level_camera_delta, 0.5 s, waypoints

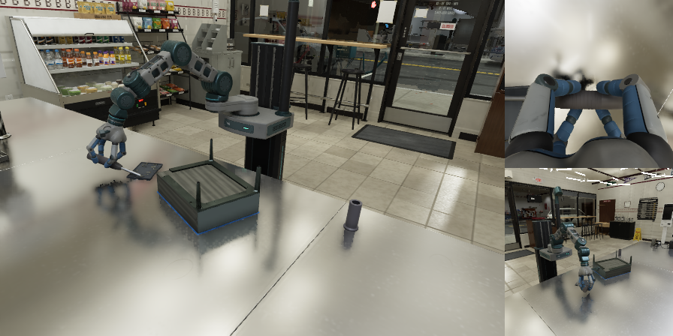R -558 540 1194, -33 93 -14, -65 -12 75, 43, tips 0 -32 155, 31 0 155, 0 31 155, -30 0 155. Base. Camera 1358, 2 41 91, 100 -5 0

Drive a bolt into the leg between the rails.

R514499497500500500485t501520492i467495481m504471484r529495485 B500500500
